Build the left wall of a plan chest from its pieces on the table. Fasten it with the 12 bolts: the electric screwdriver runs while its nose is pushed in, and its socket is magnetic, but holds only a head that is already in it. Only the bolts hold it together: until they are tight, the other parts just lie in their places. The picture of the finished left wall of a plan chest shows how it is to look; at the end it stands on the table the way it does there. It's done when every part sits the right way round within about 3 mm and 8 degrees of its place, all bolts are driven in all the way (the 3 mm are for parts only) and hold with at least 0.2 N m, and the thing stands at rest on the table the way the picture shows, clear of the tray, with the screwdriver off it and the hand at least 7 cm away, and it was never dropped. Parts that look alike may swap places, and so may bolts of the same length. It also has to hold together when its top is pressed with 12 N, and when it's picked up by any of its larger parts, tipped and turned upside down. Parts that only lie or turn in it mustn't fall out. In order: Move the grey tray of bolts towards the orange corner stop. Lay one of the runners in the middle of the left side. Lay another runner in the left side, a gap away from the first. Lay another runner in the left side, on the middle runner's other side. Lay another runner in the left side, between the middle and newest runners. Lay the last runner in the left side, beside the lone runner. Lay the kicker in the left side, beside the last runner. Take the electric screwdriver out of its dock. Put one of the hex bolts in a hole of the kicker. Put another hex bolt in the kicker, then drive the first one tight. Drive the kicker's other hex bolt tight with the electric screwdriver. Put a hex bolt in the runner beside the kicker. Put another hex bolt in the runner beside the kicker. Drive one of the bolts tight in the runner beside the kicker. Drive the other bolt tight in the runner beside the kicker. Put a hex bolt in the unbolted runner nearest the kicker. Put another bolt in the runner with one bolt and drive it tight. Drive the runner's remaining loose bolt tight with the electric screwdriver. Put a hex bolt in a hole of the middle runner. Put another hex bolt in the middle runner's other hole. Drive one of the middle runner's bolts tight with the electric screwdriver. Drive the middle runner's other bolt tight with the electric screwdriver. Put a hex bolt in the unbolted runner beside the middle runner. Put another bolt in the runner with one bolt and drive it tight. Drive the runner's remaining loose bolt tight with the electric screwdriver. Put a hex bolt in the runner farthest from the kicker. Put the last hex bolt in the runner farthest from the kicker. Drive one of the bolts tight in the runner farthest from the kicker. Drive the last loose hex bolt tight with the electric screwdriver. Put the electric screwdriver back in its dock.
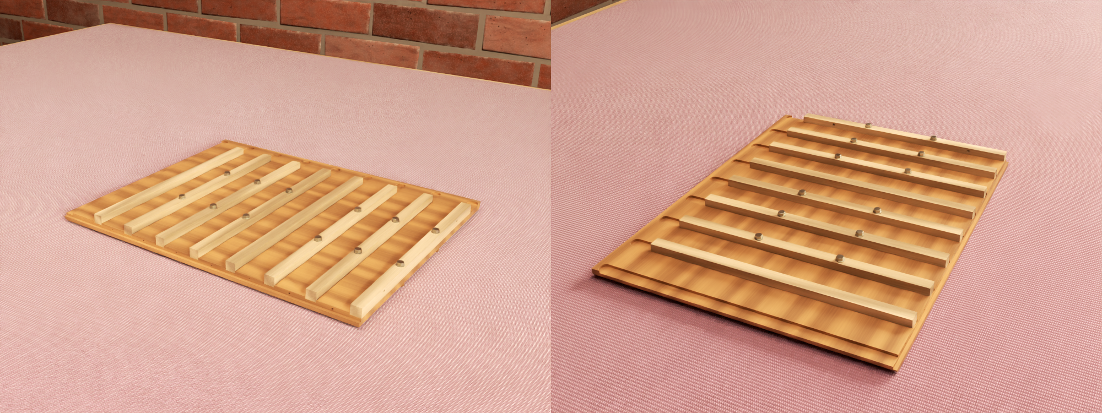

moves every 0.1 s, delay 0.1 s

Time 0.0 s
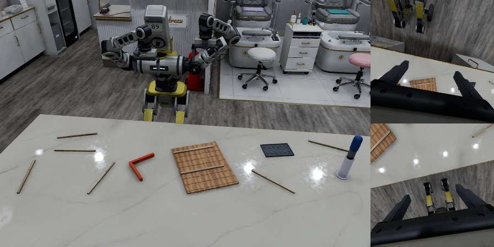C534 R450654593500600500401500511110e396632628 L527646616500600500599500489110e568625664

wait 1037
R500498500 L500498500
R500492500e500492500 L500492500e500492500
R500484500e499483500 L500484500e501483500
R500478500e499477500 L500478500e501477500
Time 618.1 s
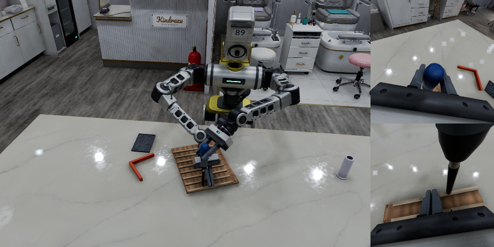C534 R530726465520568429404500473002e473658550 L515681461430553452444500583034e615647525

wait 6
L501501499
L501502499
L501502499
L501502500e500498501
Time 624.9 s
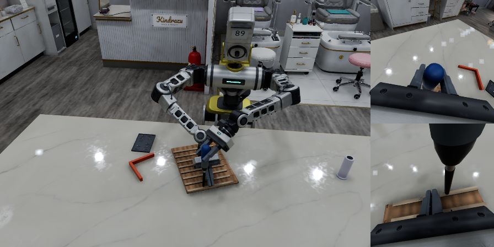C534 R530726465519568429404500473002e473659550 L516682461430553452444500583034e616647525

L499500500
hold
hold
hold
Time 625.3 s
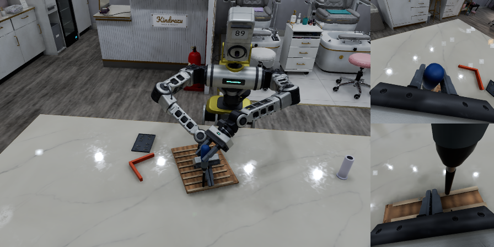C534 R530726465519568429404500473002e473659550 L516682461430553452444500583034e616647525

L501500499
hold
hold
hold
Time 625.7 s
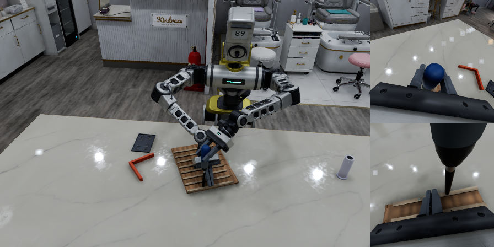C534 R530726465519568429404500473002e472659550 L516682461430553452444500583034e616647525

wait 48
L500501499
hold
L500502499
L500503499
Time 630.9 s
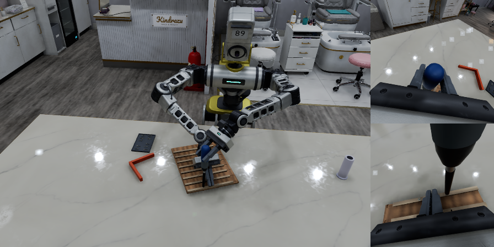C534 R530726465519568429404500473002e473659550 L516682461430553452444500583034e616647525

L500504499
L500506499
L500507499
hold
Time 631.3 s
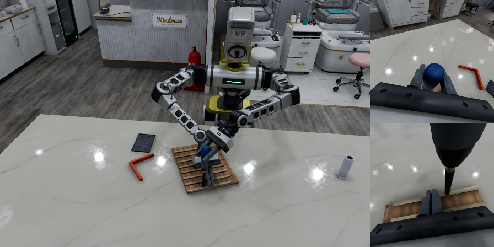C534 R530726466519568429404500473002e473659550 L516683461430553452444500583034e616648525

hold
hold
L500506499
hold
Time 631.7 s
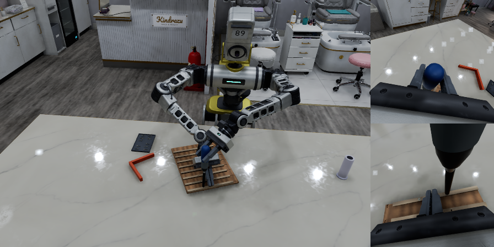C534 R530726466519568429404500473002e473659550 L516683461430553452444500583034e616648525

hold
hold
L500506499
hold
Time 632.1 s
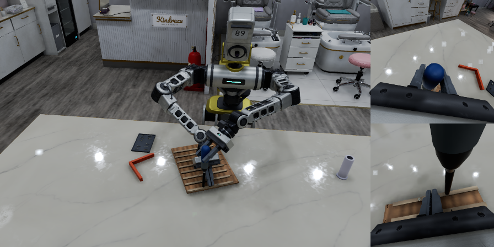C534 R530726466519568429404500473002e473659550 L516683461430553452444500583034e616648525

L499506499
hold
L500506499
hold
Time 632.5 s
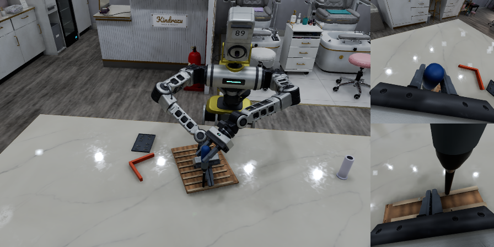C534 R530726466519568429404500473002e473659550 L516683461430553452444500583034e616648525

hold
hold
hold
hold
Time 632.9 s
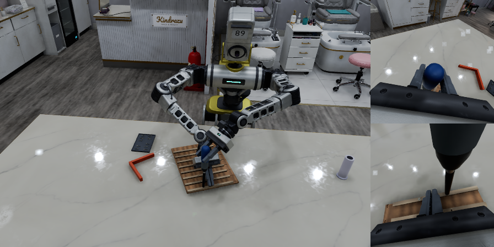C534 R530726466519568429404500473002e473659550 L516683461430553452444500583034e616648525

hold
L500506499
hold
hold
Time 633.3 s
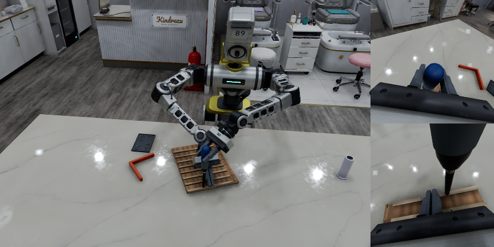C534 R530726466519568429404500473002e473659550 L516683461430553452444500583034e616648525

L500506499
L499506499
hold
L500506499
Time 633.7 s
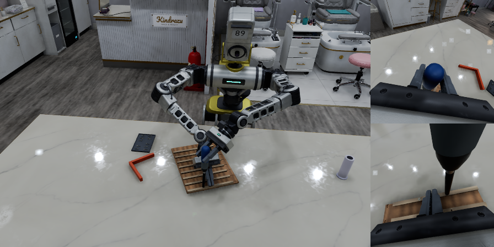C534 R530726466519568429404500473002e473659550 L516684461430553452444500583034e616648525

L500506499
hold
hold
hold
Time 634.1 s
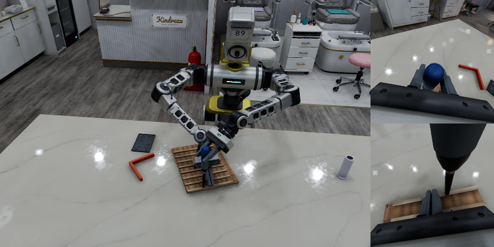C534 R530726466519568429404500473002e473659550 L516684461430553452444500583034e616648525

L499506499
hold
hold
L500506499
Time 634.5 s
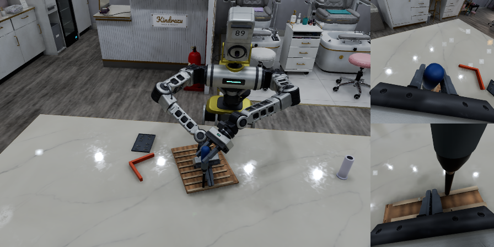C534 R530726466519568429404500473002e473659550 L516684461430553452443500583034e616648525

hold
L500506499
L500507499
hold
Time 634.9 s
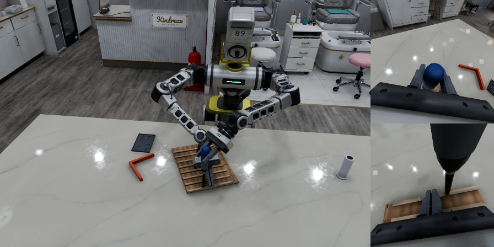C534 R530726466519568429404500473002e473659550 L516684461430553452444500583034e616648525

hold
hold
hold
hold
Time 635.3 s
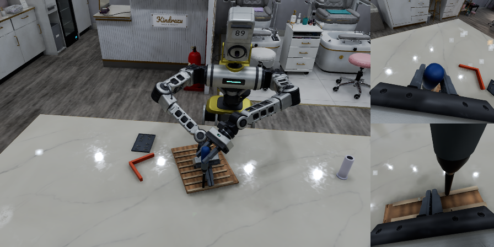C534 R530726466519568429404500473002e473659550 L516684461430553452444500583034e616648525

hold
hold
hold
hold
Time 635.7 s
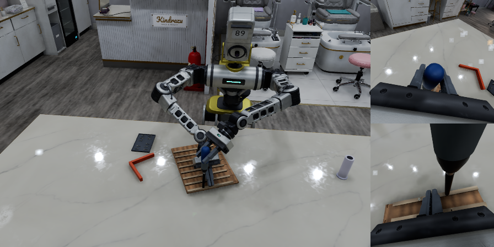C534 R530726466519568429404500473002e473659550 L516684461430553452444500583034e616648525

hold
hold
hold
hold
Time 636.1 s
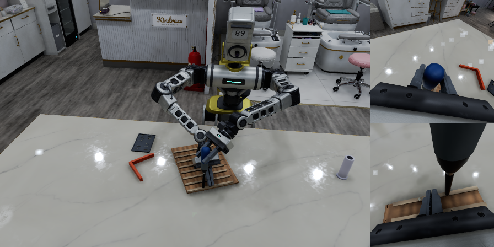C534 R530726466519568429404500473002e473659550 L516684461430553452443499582034e616648525

hold
hold
hold
hold
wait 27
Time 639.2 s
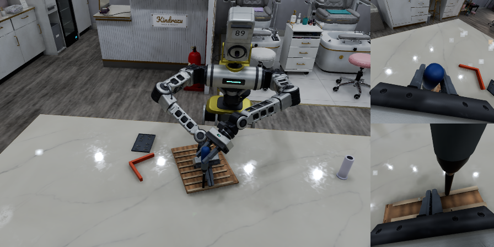C534 R530726466519568429404500473002e473659550 L516684461430553452444500583034e616648525

hold
hold
hold
hold
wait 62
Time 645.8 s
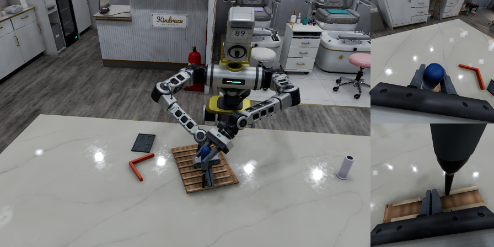C534 R530726466519568429404500473002e473659550 L516684461430553452444500583034e616648525

hold
hold
hold
hold
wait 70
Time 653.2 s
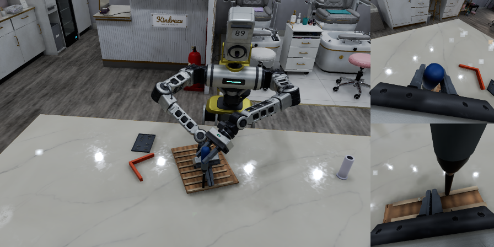C534 R530726466519568429404500473002e473659550 L516684461430553452444500583034e616648525

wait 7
L500505499
L501503499
L501500499
L501498499
L501495499
